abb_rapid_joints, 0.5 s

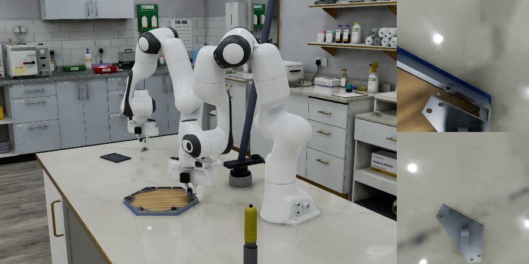R joints -40 17 -29 152 31 16 -125, 160 -755 58, 0 0 -100, -45 89 0, 30. L joints 2 16 38 158 -49 13 -62, 281 76 51, 0 -1 -100, -51 86 -1, 7. Camera 1062 1659 707, -45 -86 -23, -89 46 -2
T_ROB_R: MoveAbsJ [-39.9,16.9,-29.4,151.8,31.1,15.8,-124.9], vmax, fine, tool0;
T_ROB_R: g_MoveTo 29.6;
T_ROB_L: MoveAbsJ [1.8,16.4,38.3,158.3,-48.9,12.9,-61.8], vmax, fine, tool0;
T_ROB_L: g_MoveTo 6.6;

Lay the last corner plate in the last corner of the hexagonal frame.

T_ROB_L: MoveAbsJ [3.7,17.6,36.1,157.5,-51.2,13.2,-60.2], vmax, fine, tool0;
T_ROB_L: g_MoveTo 0.5;
